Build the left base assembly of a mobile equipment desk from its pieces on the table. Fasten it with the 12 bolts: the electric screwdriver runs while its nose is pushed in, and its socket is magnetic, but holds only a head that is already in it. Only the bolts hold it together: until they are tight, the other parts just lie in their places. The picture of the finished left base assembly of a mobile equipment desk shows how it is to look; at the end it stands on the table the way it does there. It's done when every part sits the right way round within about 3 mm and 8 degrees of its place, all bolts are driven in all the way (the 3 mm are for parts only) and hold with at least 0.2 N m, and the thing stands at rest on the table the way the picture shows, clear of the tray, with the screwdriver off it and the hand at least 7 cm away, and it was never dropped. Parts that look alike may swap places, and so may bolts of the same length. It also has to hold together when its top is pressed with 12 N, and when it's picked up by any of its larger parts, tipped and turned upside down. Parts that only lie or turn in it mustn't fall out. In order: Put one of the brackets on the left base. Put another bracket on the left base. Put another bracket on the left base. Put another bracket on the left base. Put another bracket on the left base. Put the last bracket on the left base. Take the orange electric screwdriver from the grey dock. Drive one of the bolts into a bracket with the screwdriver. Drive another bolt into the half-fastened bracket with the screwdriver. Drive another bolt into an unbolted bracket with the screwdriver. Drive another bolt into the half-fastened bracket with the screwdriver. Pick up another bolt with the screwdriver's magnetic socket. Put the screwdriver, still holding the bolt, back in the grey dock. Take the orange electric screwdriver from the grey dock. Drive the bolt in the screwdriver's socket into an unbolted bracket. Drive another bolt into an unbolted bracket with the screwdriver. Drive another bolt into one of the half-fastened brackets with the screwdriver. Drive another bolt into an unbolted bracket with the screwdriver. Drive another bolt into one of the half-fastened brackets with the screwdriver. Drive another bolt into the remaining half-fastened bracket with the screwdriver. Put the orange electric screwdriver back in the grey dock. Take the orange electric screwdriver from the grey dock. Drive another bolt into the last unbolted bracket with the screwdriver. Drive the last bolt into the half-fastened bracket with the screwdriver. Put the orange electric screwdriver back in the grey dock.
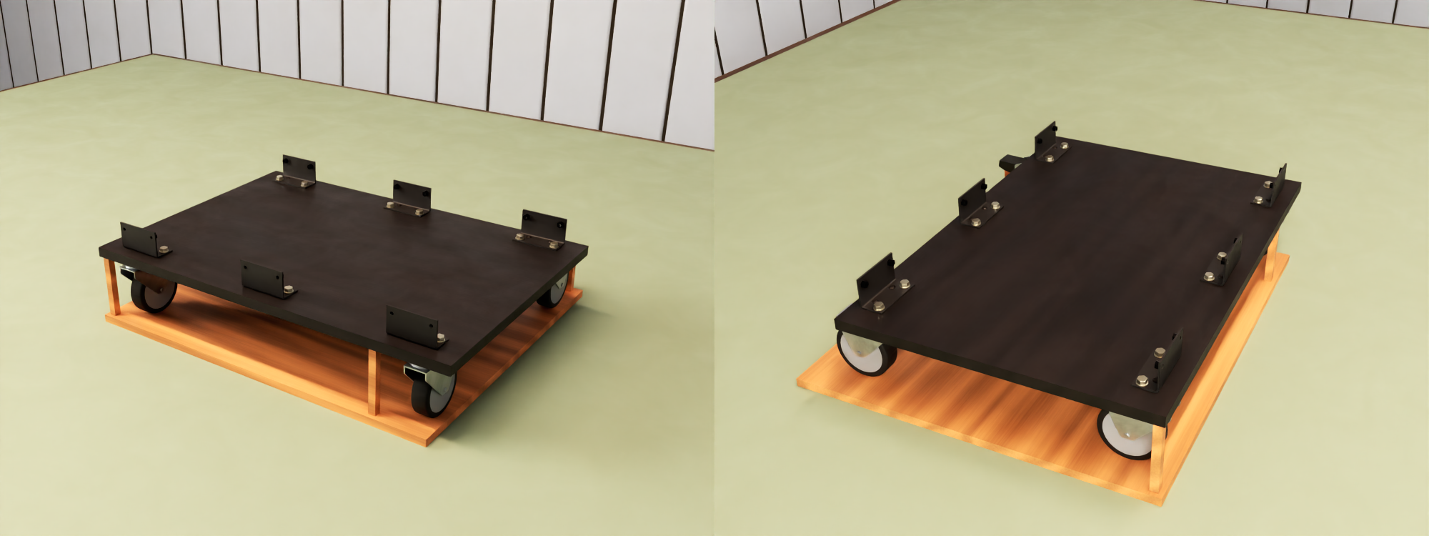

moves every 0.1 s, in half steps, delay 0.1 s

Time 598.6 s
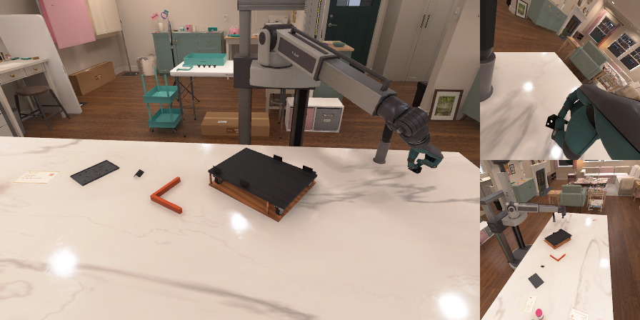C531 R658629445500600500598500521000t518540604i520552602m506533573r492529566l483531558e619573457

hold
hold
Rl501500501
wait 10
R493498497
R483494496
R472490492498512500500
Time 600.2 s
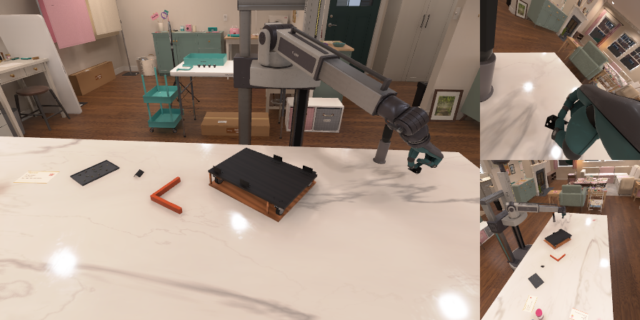C531 R658629445500600500598500521000t518540604i520552602m506533573r492529565l483531558e619573457

R464488488497526503500
R458490487497536507500
R454492486497538507500
R449490485499538506500
R447490481499538506500
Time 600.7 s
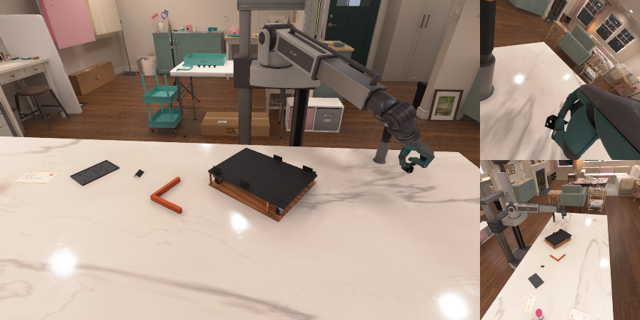C531 R648626442497600498600503497000t518540604i520552602m506533573r492529565l483531558e610569462

R444490480497536507500
R442488478499536506500
R435486476500538508500
R429484475500538508500
R426486474500538508500
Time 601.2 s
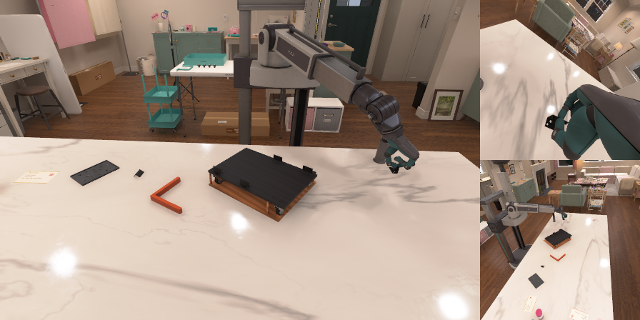C531 R632623436491600501592509462000t518540604i520552602m506533573r492529565l483531558e600565466

R427488469501538506500
R423490470501536506500
R420492475502536508500
R419492479504538507500i500497498
R419490479504538507500
